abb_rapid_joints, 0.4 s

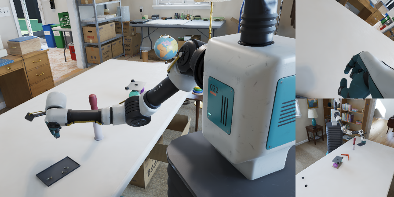R joints 24 38 70 3 -80 61, 462 -609 91, -4 2 -100, 31 -95 -3, 4, tips 18 33 106, 18 61 108, 6 43 74, -10 40 66, -21 39 59. Torso joints 357. Base. Camera 382 376 682, -31 -85 -43, -93 36 -4
MoveAbsJ [23.8,37.5,69.9,3.2,-79.7,60.7], vmax, fine, tool0;
g_MoveTo 4.0;
Set_thumb [17.7,33.1,106.2];
Set_index [18.3,61.2,107.8];
Set_middle [6.3,43.0,74.1];
Set_ring [-9.9,40.0,66.4];
Set_little [-21.5,38.9,59.3];
Set_torso [356.6];
Set_base [0.0,0.0,0.0];

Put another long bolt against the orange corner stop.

MoveAbsJ [24.9,24.1,70.6,-12.5,-84.7,70.8], vmax, fine, tool0;
g_MoveTo 3.8;
Set_thumb [17.5,33.6,105.4];
Set_middle [6.3,43.1,73.6];
Set_ring [-9.9,40.0,66.6];
Set_little [-21.6,38.9,59.7];
Set_base [0.0,-0.1,0.0];
